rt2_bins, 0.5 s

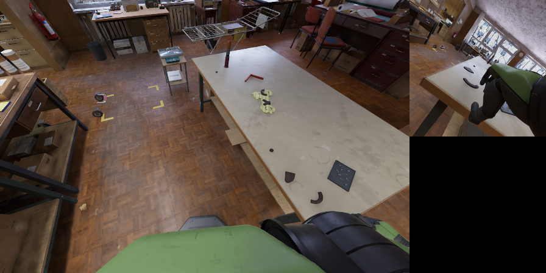R 105 -606 813, 42 15 -90, 83 35 44, 31, tips 16 15 108, 16 79 109, 6 44 74, -10 40 66. Base. Head -5 54. Camera 122 -7 1469, 59 -5 -81, -9 -100 0

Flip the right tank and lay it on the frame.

0 170 139 129 127 127 144 171 128 128 128 128 128 128 128 128 128 128 128 128 128 128 126 128 128
